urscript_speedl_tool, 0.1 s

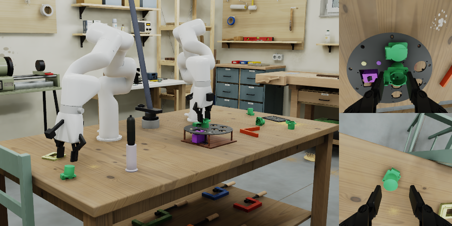R -365 409 1404, -11 99 -6, -87 -6 49, 58. L 169 374 1951, 6 100 7, 71 -10 69, 46. Camera 498, 0 18 98, 100 0 0

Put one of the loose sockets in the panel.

speedl(in_tool([0.000, 0.000, 0.000, 0.00, 0.00, 0.00]), a=5) # right
rq_move(90) # right
speedl(in_tool([0.001, 0.004, 0.003, 0.04, 0.01, -0.01]), a=5) # left
rq_move(151) # left
